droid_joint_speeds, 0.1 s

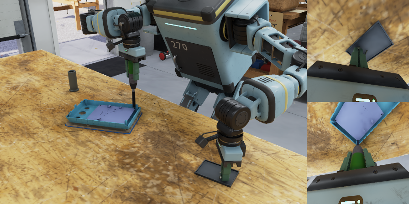R joints 118 17 -81 107 91 -99 -87, 430 -20 174, 0 0 -100, -6 -100 0, 34. L joints 97 66 -80 85 -98 79 -26, 516 479 15, 0 0 -100, -70 -72 0, 3. Torso joints 371. Base. Camera 1156 832 597, -63 -64 -44, -71 71 -1

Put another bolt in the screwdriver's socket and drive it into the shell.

[-0.02, 0.00, -0.02, -0.03, -0.03, 0.02, -0.03, 0.79, 0.00, -0.01, 0.00, -0.01, 0.00, 0.00, 0.00, 1.00, 0.000, 0.000, 0.000, 0.00]
